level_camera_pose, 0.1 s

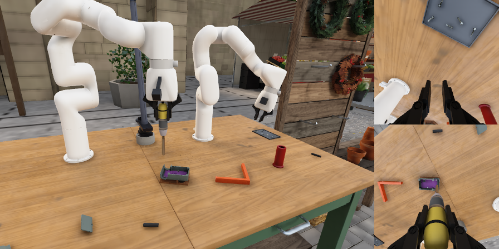R -78 200 684, 1 100 0, -100 1 6, 31. L 425 341 1134, -26 97 1, 75 21 -63, 21. Camera 480, 1 33 94, 100 -3 0
R480550421501600500400501506031 L606585533474597501575521437021

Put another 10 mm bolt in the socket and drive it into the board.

R481550421501600500400501506000 L615590543484599500594516469018
